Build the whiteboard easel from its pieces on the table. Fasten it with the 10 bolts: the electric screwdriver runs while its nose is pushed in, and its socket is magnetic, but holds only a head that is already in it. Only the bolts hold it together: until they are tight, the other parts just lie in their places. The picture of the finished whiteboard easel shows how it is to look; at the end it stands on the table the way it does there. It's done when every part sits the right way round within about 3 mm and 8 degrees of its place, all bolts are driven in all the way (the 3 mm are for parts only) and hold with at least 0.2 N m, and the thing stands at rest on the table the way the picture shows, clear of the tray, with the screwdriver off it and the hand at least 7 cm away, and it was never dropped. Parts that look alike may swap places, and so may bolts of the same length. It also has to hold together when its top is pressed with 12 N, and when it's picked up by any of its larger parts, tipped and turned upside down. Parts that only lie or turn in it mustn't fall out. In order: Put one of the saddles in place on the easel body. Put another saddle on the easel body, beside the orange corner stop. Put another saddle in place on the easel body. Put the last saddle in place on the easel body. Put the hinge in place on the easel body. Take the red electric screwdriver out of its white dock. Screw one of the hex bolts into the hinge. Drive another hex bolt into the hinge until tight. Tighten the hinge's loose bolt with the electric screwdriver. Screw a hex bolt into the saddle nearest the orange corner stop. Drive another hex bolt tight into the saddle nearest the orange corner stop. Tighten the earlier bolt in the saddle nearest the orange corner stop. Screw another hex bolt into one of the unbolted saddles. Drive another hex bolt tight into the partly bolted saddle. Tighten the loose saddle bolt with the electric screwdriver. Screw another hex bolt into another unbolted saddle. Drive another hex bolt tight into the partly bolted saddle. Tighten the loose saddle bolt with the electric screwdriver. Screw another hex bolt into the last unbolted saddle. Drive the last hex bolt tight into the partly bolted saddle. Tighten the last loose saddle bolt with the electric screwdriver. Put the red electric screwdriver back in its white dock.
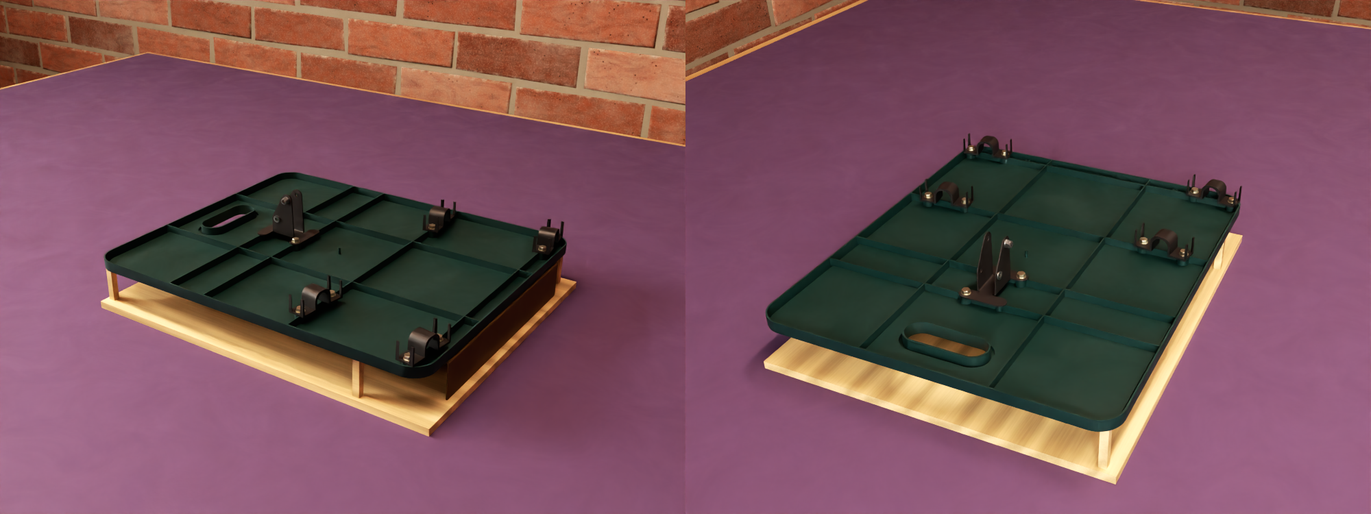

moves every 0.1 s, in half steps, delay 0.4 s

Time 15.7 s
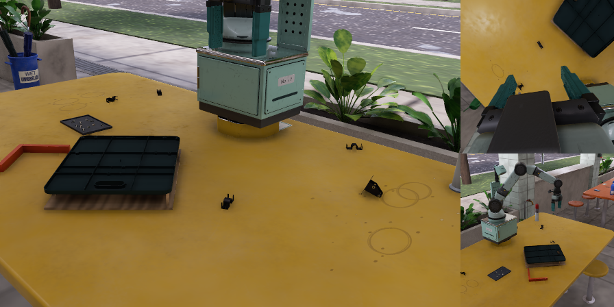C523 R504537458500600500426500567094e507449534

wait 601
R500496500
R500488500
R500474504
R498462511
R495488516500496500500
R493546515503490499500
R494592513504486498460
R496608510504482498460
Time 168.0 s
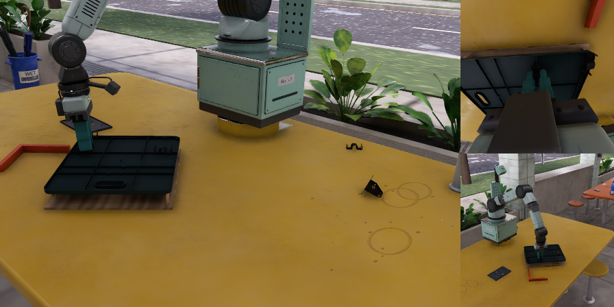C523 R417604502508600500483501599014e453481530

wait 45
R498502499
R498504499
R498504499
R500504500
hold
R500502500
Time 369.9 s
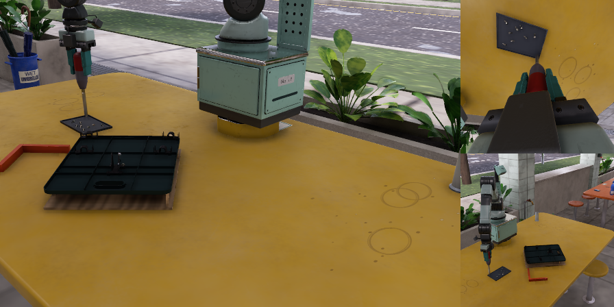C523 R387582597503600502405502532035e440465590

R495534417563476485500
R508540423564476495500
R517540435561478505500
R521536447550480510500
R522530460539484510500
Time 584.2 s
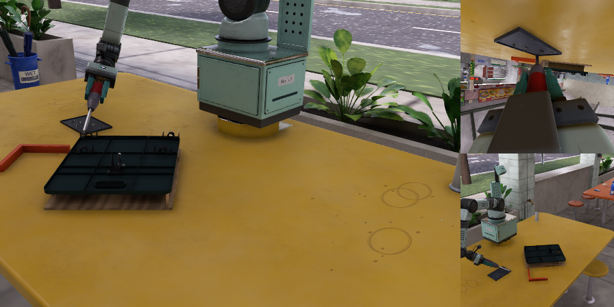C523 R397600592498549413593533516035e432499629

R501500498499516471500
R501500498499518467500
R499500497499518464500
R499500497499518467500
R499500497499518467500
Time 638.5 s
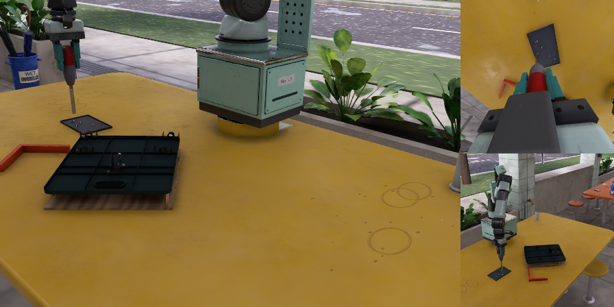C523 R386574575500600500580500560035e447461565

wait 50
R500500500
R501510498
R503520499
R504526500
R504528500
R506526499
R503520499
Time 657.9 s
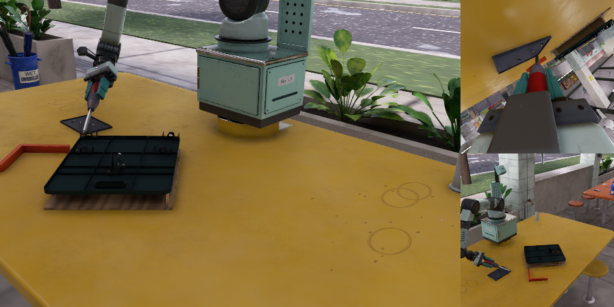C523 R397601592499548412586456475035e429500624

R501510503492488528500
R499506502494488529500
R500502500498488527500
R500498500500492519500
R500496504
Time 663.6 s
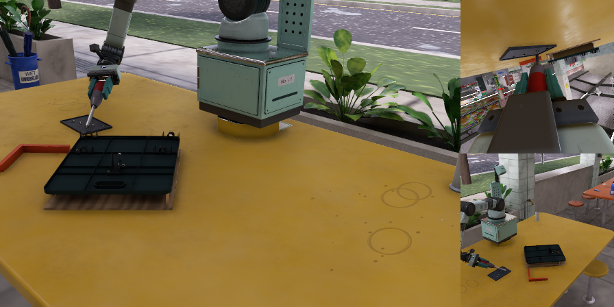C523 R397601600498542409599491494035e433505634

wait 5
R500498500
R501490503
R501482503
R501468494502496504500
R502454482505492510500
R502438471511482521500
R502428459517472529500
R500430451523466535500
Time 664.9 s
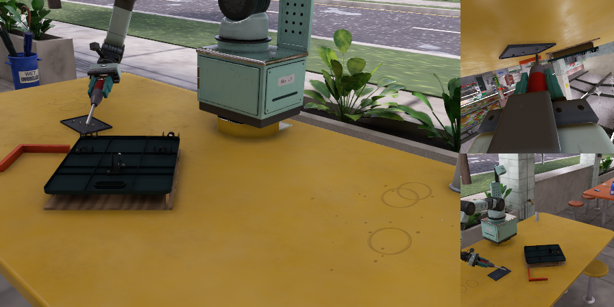C523 R397599600498543410599492494035e433501633

R499436448522462540500
R500442446521460539500
R504446444519458538500
R506452438519456538500
R506458433519454538500
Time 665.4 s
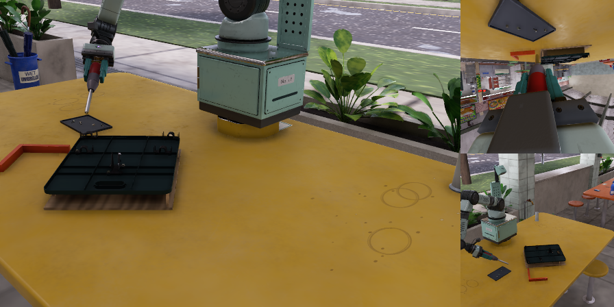C523 R398582590506557418597516517035e437478621

R509466428518454535500
R510472431516454531500
R509474428516452531500
R511476425516450531500
R516480425516450531500
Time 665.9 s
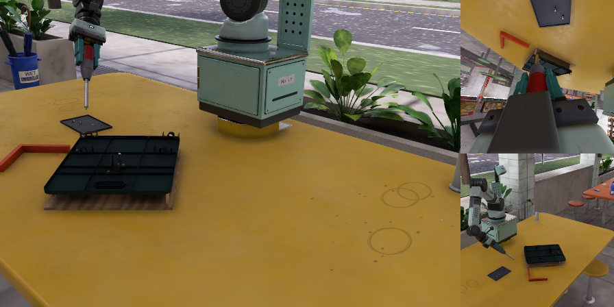C523 R399569573512575435571539559035e444462604

R519482427515450528500
R519484427516448527500
R517484426515448526500
R517488426516448524500
R519490427517448522500
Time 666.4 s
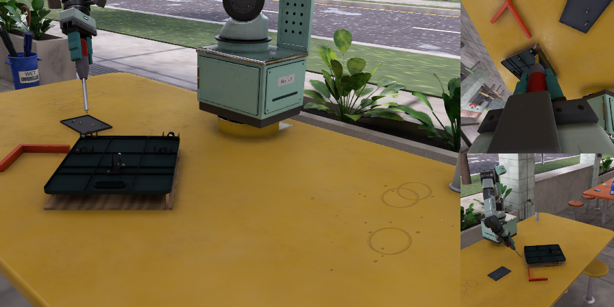C523 R403564553514588454524542587035e451453588

R524492428515446521500
R525494426515444521500
R527498425516444519500
R527498425516448517500
R529502426515450514500
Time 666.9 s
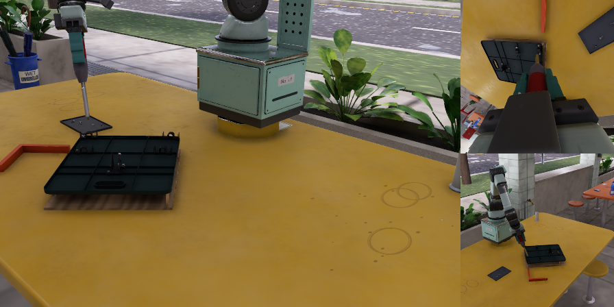C523 R408561533511596475471527592035e457450573

R528506428516456512500
R524508438511468509500
R518510452507480504500
R511510467503488502500
R509512475
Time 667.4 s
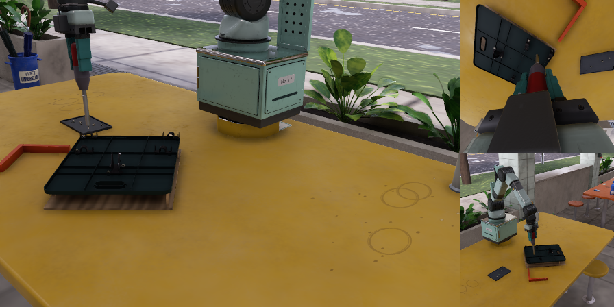C523 R415561514503600494427506568035e462452557

R504512486
R501510494500500500500
R501508498
R500506500
hold
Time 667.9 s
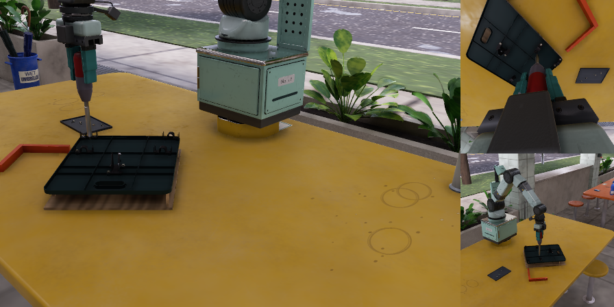C523 R419565503500600499418500557035e462455550

R500500500
R500500500
hold
hold
hold
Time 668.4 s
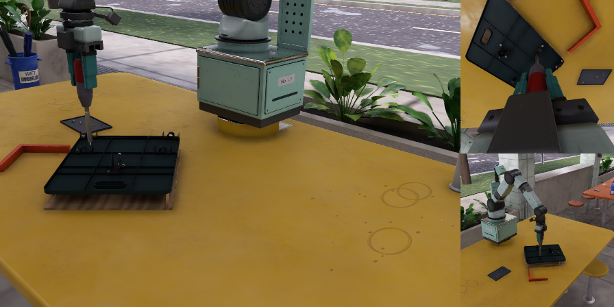C523 R419567503500600499418500557035e461456550

hold
hold
hold
hold
hold
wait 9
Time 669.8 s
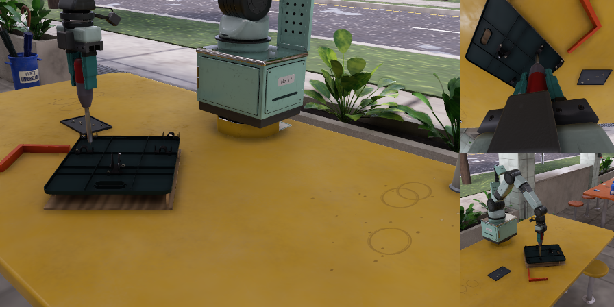C523 R419567503500600499418500557035e461456550

hold
hold
hold
hold
hold
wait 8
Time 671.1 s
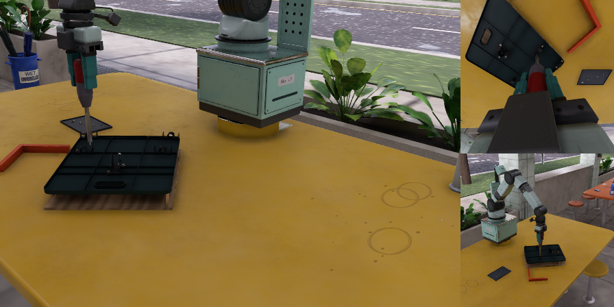C523 R419567503500600499418500557035e461456550

hold
hold
hold
hold
hold
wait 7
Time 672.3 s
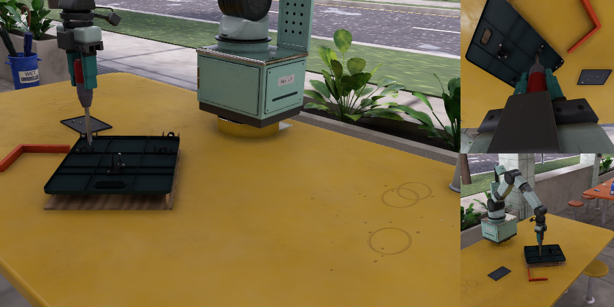C523 R419567503500600499418500557035e461456550

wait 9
R500500500
R497506501
R497510501
R499512502
R500510500
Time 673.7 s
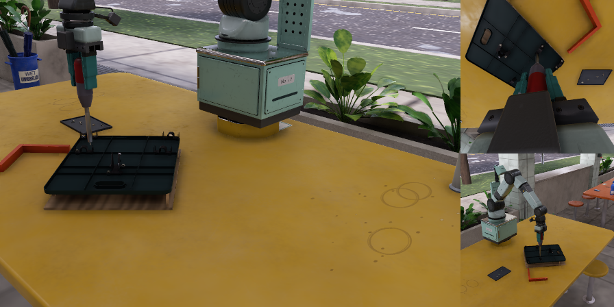C523 R419567503500600499418500557035e461456550

R500506500
R500502500
hold
hold
hold
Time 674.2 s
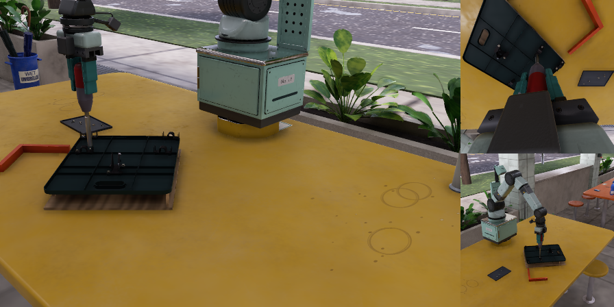C523 R419570503500600499418500557035e460458549

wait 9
R502500501
R502502501
R500502500
hold
R500502500
R500502500
hold
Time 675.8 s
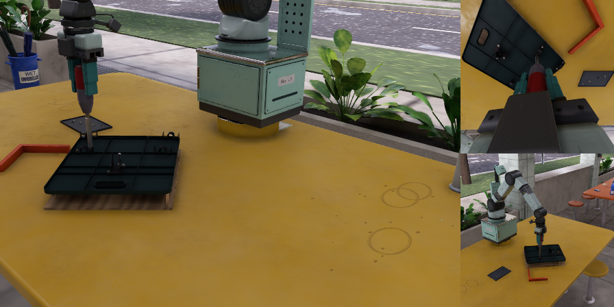C523 R419571503500600499418500557035e460458549

hold
hold
hold
hold
hold
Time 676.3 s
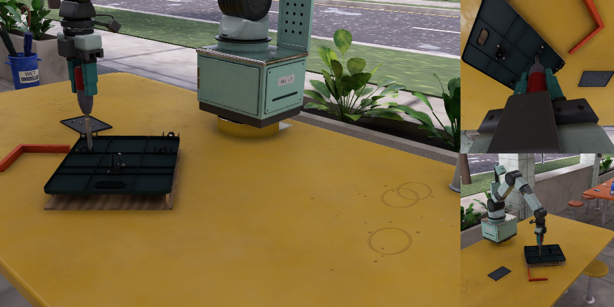C523 R419571503500600499418500557035e460458548

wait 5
R500498500
hold
R500496500
hold
R500498500
R500502500
hold
R500502500
hold
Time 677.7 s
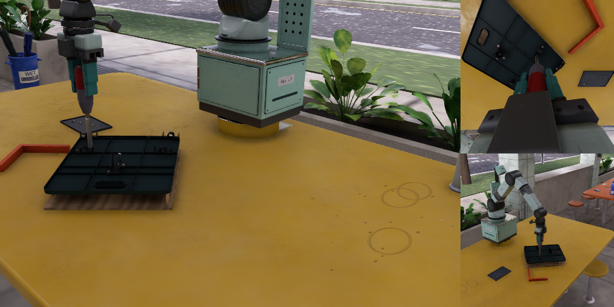C523 R419571503500600499418500557035e460458549

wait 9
R500500500
R500498500
hold
R499496497
R499498497
R501500498
R500502500
R500502500
hold
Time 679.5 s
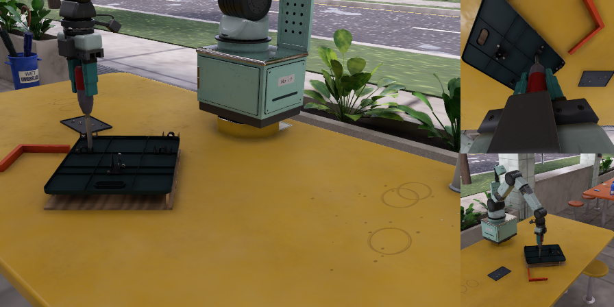C523 R419571503500600499418500557035e460458548

hold
hold
hold
Re509498494
hold
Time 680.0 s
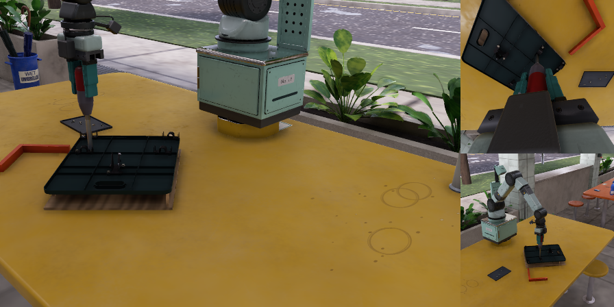C523 R419571503500600499418500557035e460458548

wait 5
R500500500
R500502500
R500502500
R502500501
R503500502
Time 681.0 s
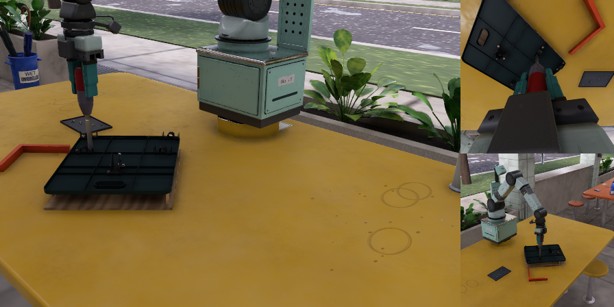C523 R419571503500600499418500557035e461458547

R501500503
R496500502
R496500500
R497500498
R499500494
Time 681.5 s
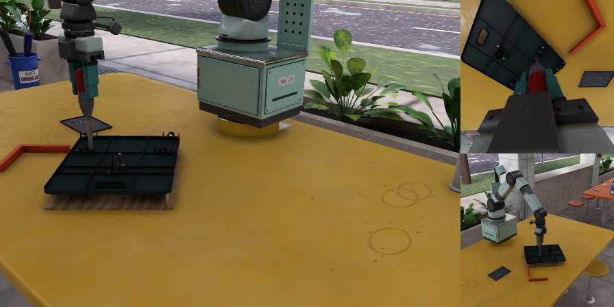C523 R419572503499600499418500557035e461458547

R502500497
hold
R502500501
R499500502
hold
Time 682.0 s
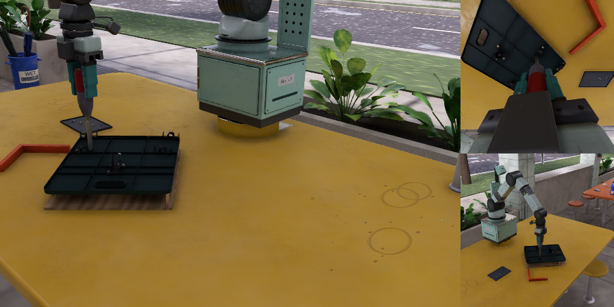C523 R419572502501600500418501557035e460459547

hold
hold
hold
hold
hold
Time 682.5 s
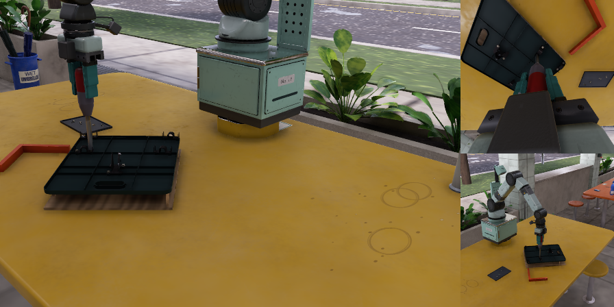C523 R419572503500600499418500557035e460458547

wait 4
R500502500
R500504500
R500506500
R500508500
hold
R500506500
hold
R500506500
hold
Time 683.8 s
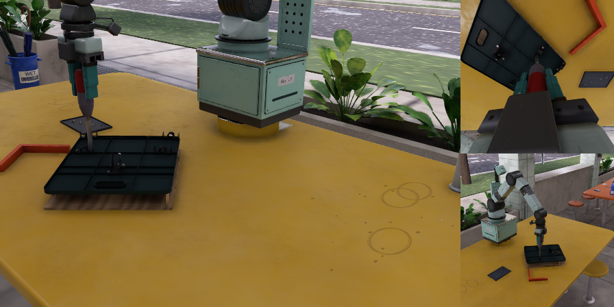C523 R419572503500600499418500557035e460459547

R500506500
hold
R500508500
hold
hold
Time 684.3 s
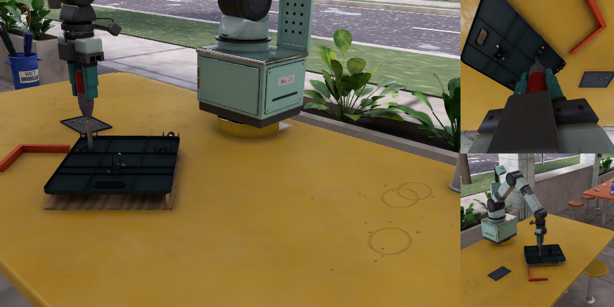C523 R419573503500600499418500557035e460459547

hold
hold
hold
R500508500
hold
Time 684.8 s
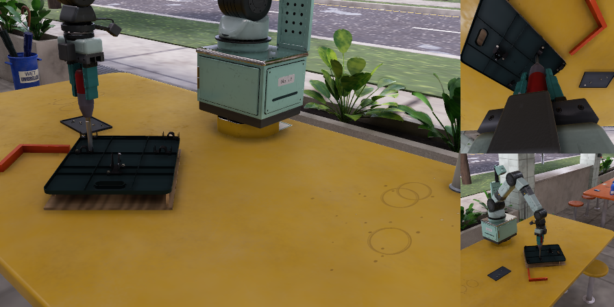C523 R419573503500600499418500557035e460459547

hold
hold
hold
R500508500
hold
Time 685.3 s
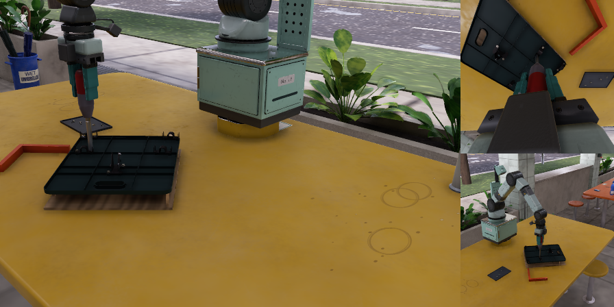C523 R419573503500600499418500557035e460459547

hold
hold
hold
R500508500
hold
